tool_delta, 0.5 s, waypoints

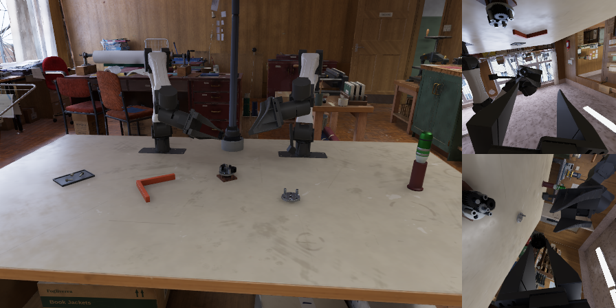R -41 310 1027, 91 25 -32, 35 -88 32, 25. L 76 295 1005, -96 17 -22, 15 -35 -93, 72. Camera 476, 0 35 94, 100 0 0

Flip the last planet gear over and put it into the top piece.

R513469510548503541496 L539527478482536450500
